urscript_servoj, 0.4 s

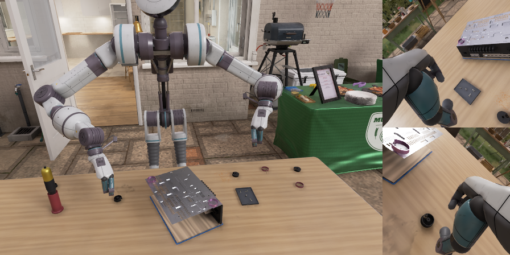R joints 25 60 -44 115 35 -49 31, 548 -276 66, -1 0 -100, 94 34 -1, 29, tips 24 24 133, 24 93 135, 8 55 93. L joints 3 60 4 122 62 -66 1, 522 395 235, 0 0 -100, -90 43 0, 28, tips 24 -24 133, 25 -92 135, 9 -55 93. Torso joints 559. Base. Camera 1485 -25 782, -90 12 -42, 13 99 -1
servoj([0.4438, 1.0419, -0.7624, 2.0036, 0.6123, -0.8608, 0.5393]) # right
rq_move(192) # right
set_thumb([0.024, 0.024, 0.133]) # right
set_index([0.024, 0.093, 0.135]) # right
set_middle([0.008, 0.055, 0.093]) # right
servoj([0.0555, 1.0465, 0.0695, 2.1297, 1.0860, -1.1563, 0.0185]) # left
rq_move(194) # left
set_thumb([0.024, -0.024, 0.133]) # left
set_index([0.025, -0.092, 0.135]) # left
set_middle([0.009, -0.055, 0.093]) # left
set_torso([0.559])
set_base([0.000, 0.000, 0.0000])

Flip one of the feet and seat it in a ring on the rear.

servoj([0.4493, 1.0383, -0.7749, 2.0054, 0.5926, -0.8648, 0.5639]) # right
rq_move(191) # right
set_thumb([0.024, 0.023, 0.133]) # right
servoj([0.0567, 1.0473, 0.0704, 2.1306, 1.0863, -1.1569, 0.0193]) # left
rq_move(193) # left
set_index([0.024, -0.092, 0.135]) # left
set_base([0.000, 0.000, 0.0002])
